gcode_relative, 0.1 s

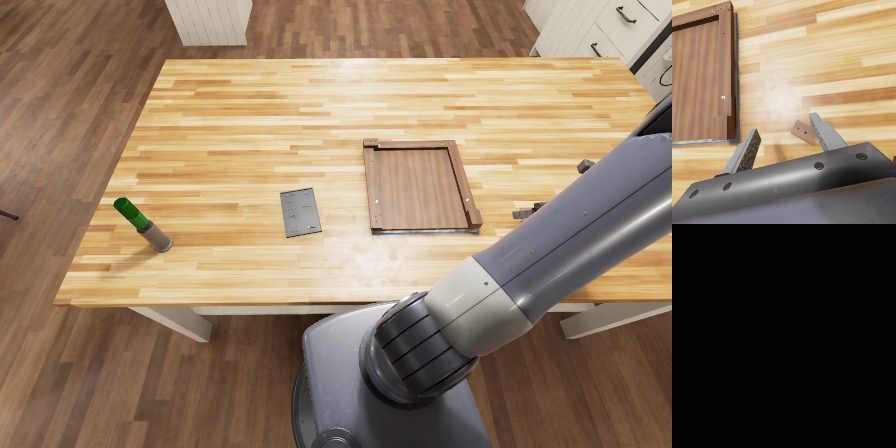R 312 -428 837, 50 1 -86, -2 -100 -3, 72. Base. Camera 6 137 1481, 50 -11 -86, -22 -98 0

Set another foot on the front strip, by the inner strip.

G91 G1 X-11.2 Y-8.9 Z-1.4 A-0.4 B0.7 C-2.7 S70.6
